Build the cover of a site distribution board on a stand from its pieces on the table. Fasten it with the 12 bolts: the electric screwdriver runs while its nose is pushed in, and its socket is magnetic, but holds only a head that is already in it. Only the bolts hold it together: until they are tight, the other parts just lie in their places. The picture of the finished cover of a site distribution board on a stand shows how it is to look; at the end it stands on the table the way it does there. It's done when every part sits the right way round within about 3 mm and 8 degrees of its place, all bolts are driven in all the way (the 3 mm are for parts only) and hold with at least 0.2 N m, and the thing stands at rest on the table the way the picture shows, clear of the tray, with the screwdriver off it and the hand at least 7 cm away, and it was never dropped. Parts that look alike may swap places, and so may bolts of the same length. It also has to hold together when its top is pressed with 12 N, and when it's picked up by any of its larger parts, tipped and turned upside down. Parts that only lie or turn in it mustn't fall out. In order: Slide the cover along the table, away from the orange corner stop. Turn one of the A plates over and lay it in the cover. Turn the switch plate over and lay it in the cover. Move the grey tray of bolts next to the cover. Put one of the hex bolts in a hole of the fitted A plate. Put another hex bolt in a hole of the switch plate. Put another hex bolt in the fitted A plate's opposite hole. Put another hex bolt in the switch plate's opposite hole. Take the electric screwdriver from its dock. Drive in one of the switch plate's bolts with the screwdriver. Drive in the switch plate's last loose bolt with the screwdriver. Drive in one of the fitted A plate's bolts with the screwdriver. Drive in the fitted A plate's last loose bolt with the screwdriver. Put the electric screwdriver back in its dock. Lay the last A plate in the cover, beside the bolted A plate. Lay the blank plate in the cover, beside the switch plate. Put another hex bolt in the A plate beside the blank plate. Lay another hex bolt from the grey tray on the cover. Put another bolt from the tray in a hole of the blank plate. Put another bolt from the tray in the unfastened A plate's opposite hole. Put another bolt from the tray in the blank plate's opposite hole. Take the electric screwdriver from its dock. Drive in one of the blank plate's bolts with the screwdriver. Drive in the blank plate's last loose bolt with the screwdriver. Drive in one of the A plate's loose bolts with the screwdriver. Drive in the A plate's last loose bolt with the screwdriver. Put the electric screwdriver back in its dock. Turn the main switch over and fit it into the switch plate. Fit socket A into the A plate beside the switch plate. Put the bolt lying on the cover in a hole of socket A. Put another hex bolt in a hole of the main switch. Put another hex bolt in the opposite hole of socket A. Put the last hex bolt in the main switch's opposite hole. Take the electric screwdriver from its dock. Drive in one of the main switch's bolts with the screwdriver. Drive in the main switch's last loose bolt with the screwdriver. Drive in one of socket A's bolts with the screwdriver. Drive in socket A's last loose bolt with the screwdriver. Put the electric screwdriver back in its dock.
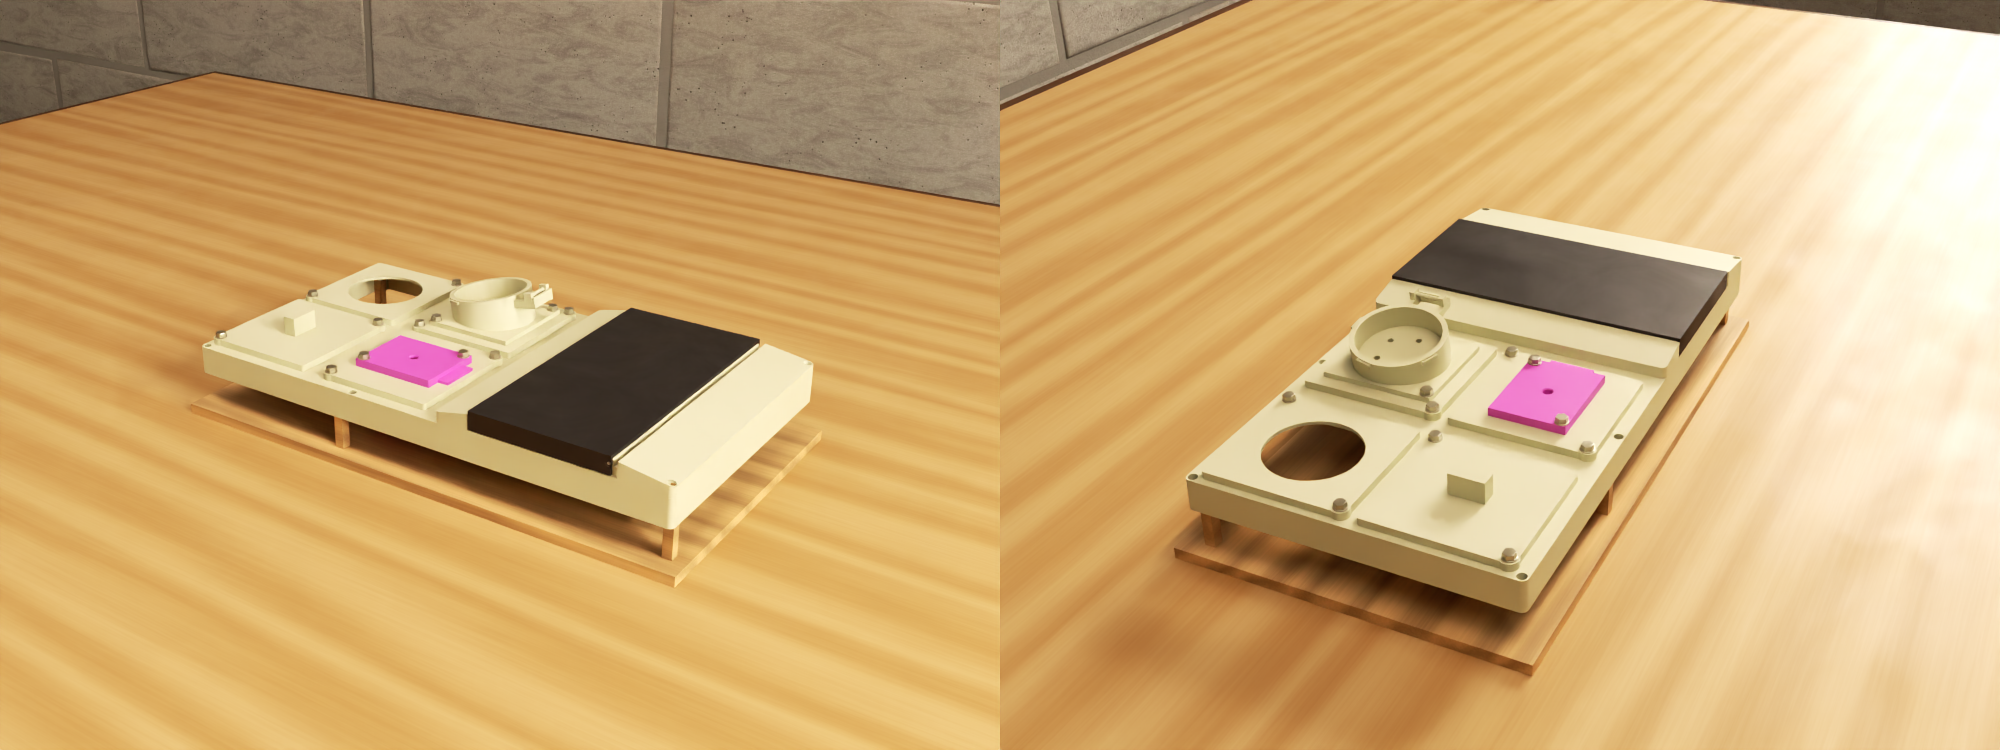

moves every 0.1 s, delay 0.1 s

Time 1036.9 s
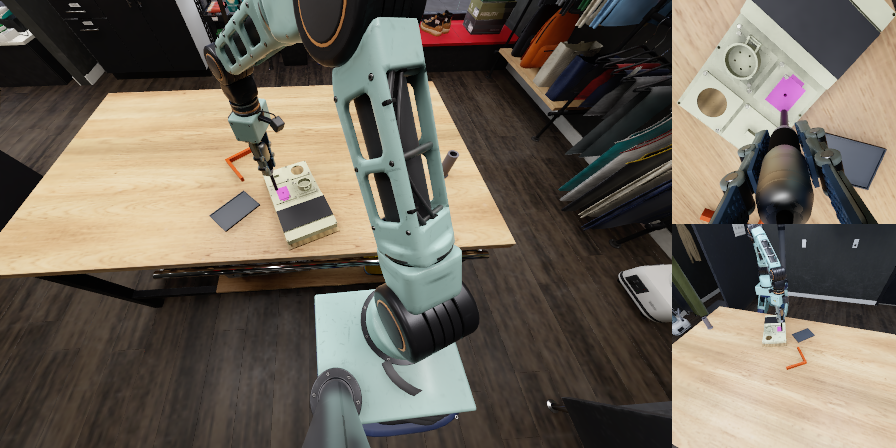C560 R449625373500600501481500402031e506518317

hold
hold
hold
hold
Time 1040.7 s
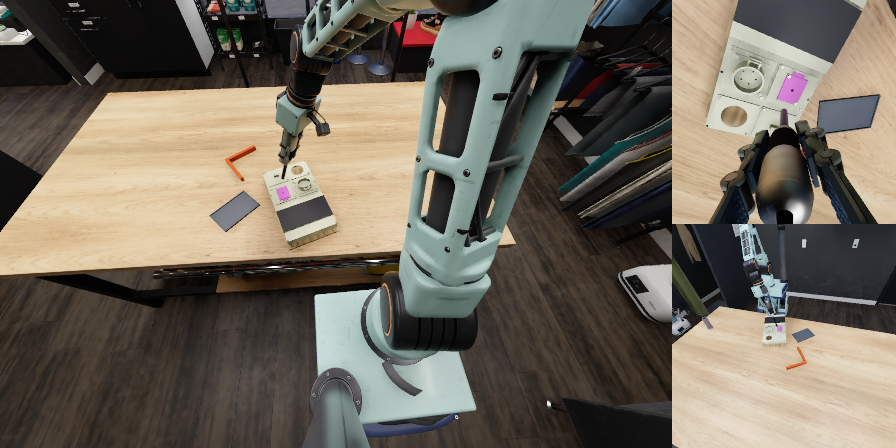C560 R466614374468594509448491415031e529505304

R511496501496530493500
R511499501496530493500
R512499500495530494500
R512499500495529495500
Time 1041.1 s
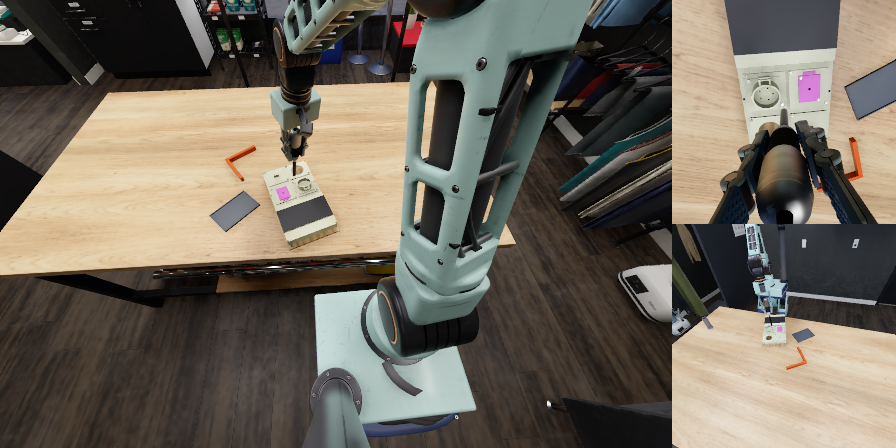C560 R472613375483597515416494447031e523503298

R512500500494529495500
R511502500494529496500
R511507500493529497500
R511512500493529498500
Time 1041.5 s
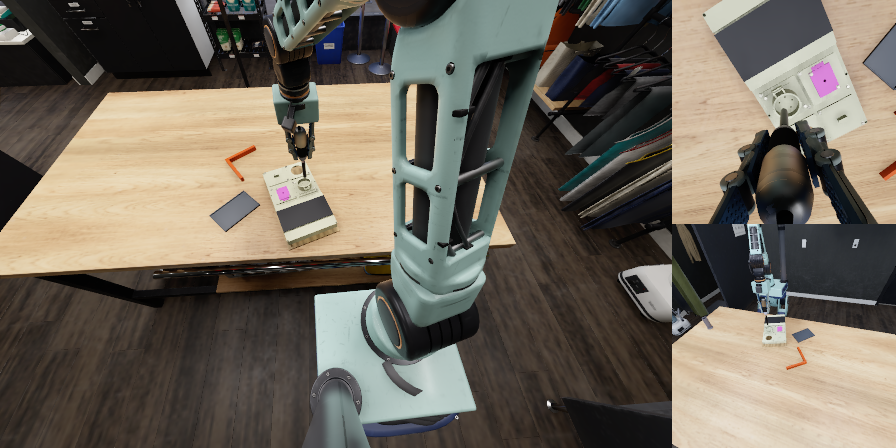C560 R477613375496599510401497489031e519504299

R511515500493528498500
R509514500494524499500
R506512500496517500500
R504508499498510500500
